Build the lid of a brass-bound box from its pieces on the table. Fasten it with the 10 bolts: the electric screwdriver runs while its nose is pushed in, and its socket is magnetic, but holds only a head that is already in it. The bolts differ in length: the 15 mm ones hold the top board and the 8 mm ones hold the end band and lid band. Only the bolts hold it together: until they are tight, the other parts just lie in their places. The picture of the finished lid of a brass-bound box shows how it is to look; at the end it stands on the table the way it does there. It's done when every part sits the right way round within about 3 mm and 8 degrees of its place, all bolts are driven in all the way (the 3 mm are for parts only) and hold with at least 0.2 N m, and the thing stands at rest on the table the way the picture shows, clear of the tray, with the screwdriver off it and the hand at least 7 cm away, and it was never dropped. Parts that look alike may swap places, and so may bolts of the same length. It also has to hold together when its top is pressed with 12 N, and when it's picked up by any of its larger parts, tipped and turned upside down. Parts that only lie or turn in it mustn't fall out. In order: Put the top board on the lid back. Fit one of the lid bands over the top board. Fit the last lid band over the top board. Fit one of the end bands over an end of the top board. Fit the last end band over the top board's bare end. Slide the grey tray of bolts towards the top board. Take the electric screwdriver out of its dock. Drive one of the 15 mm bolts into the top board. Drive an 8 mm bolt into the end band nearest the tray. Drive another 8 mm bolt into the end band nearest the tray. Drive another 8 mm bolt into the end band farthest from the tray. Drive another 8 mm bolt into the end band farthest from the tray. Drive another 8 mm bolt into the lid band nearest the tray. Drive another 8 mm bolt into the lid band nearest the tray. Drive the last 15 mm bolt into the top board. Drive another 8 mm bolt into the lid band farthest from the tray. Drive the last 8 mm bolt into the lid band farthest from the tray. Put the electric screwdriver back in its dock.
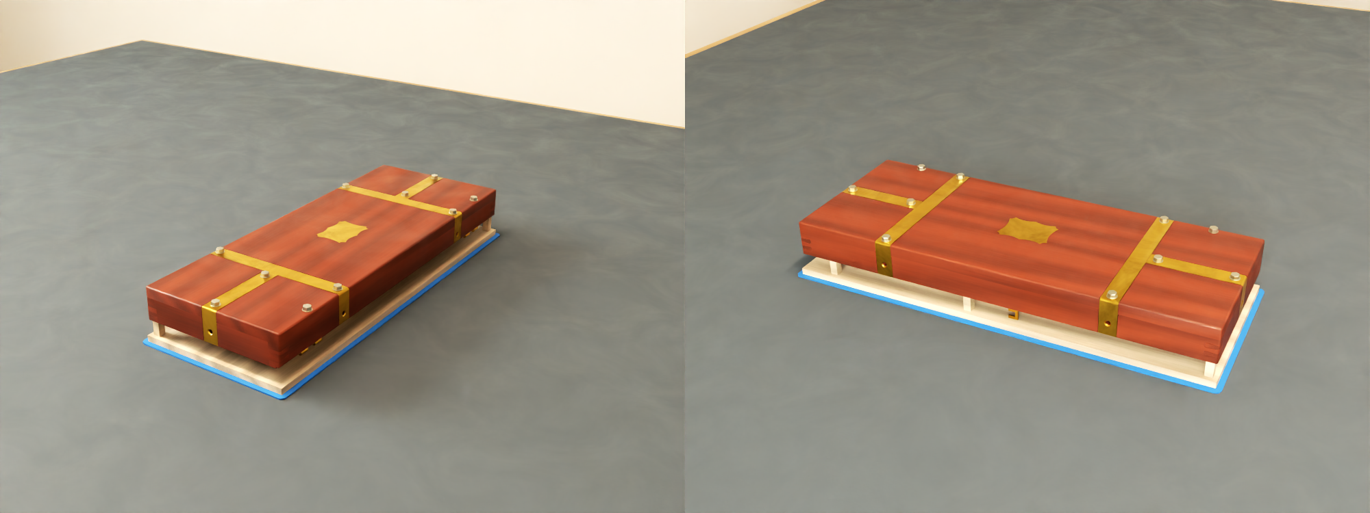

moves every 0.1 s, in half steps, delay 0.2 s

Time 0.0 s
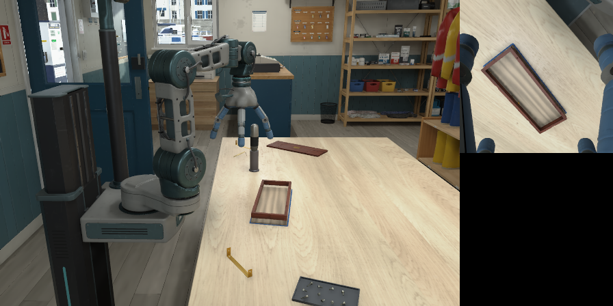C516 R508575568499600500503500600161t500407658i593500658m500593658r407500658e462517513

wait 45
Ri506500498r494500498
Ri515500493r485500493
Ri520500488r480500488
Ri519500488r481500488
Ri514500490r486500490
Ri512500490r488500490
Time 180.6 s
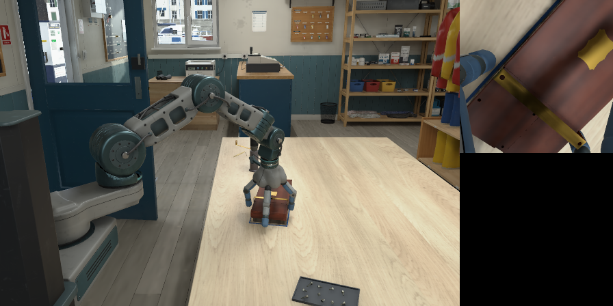C516 R533636565505598521598500478124t500428657i623500639m500571657r377500639e481533516

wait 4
R500496500
R500486500
R500476500
R500468500497500500500
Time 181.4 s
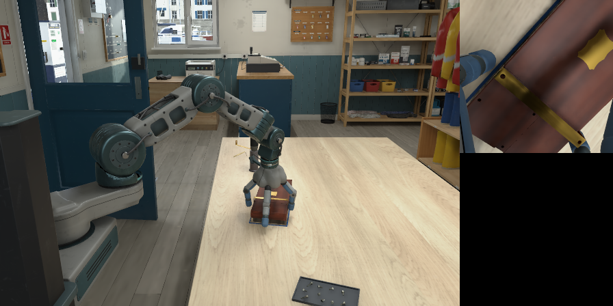C516 R533636565505598521598500478124t500428657i624500638m500571657r376500638e480533516

R500466503491500503500
R503466506483498505500
R504468507477500505500
R503472506474500505500
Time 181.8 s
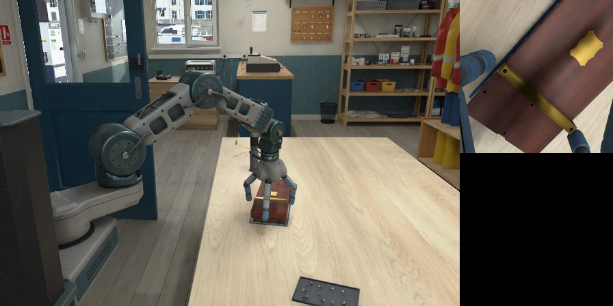C516 R533629565504599517598500478124t500428657i624500638m500571657r376500638e479532517

R501476504479500503500
R500486503489500502500
R501496501
hold
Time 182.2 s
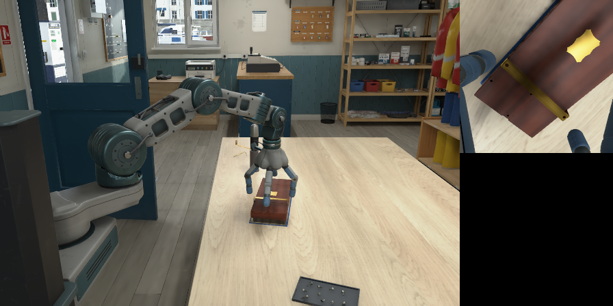C516 R533624565501600501598500479124t500428657i624500638m500571657r376500638e479537522

hold
hold
hold
hold
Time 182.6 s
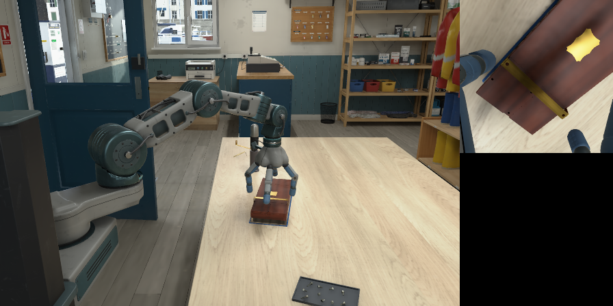C516 R533624565501600501598500479124t500428657i624500638m500571657r376500638e479538522

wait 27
R500504500t500512500m500488500
R501512501
R501516501t500512500m500488500
R501514501t500512500m500488500
R500512500t500503500m500495500
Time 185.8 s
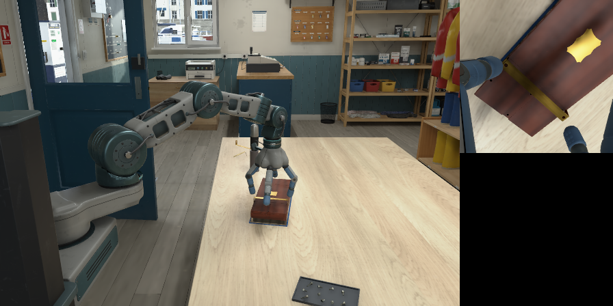C516 R534626566500600501598500479101t500440657i624500638m500560657r376500638e479539523

R500510500t500513498i498500502m500480497r502500502
R499506499t500525494i495500504m500463489r505500504
R499502499t500534489i493500506m500452481r507500506
Rt500493502i502500498m500511503r498500498
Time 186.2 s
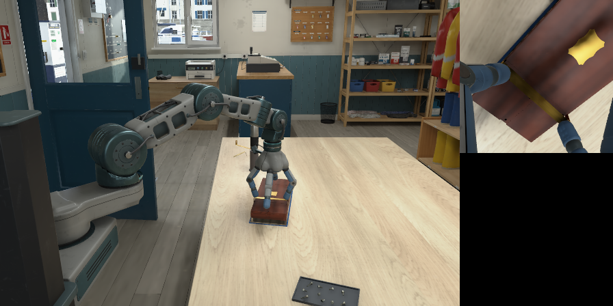C516 R534628566500600501598500479061t500458655i622500640m500538655r378500640e479540523

R500500500t500480506
hold
hold
Rm500506500
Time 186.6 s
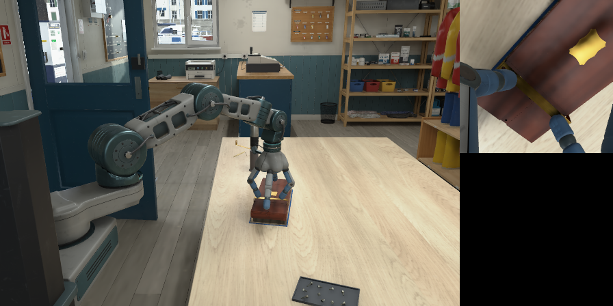C516 R534628566501600501598500479073t500452657i623500639m500544657r377500639e479540523

Rm500504500
hold
hold
R499502501t500499500
R496502501
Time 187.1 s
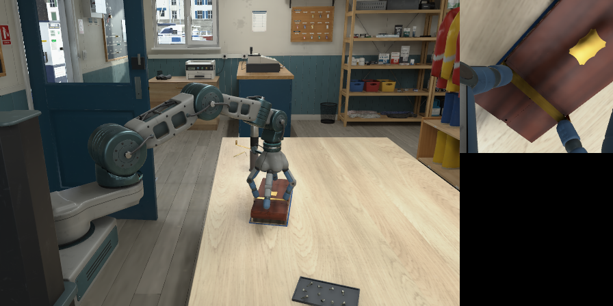C516 R534628565500600501598500479080t500451657i624500638m500550657r376500638e479540523

hold
R497500500
R500502500m500499500
R501502501
Rt500501500m500498500
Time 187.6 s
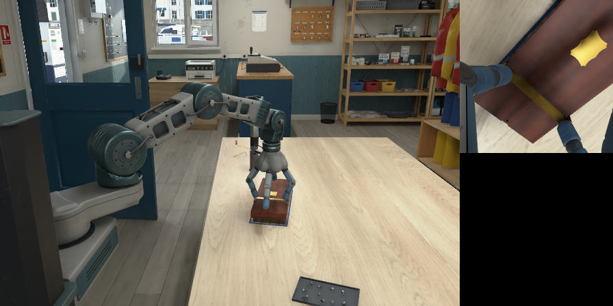C516 R533628566501600501598500479082t500450657i624500638m500551657r376500638e479539523

R503502503t500505499i498500502m500493499r502500502
R504502502t500508499i493500506m500488498r507500506
hold
R504500499t500502500i493500505m500496500r507500505
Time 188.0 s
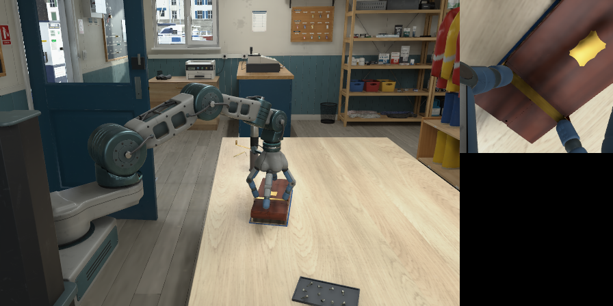C516 R533628566500600501598500479072t500454657i621500640m500545656r379500640e479540523

R504500499t500493501i505500495m500508502r495500495
R504502499t500492502
R500502497t500492501i506500495m500508501r494500495
Rt500494501m500506501
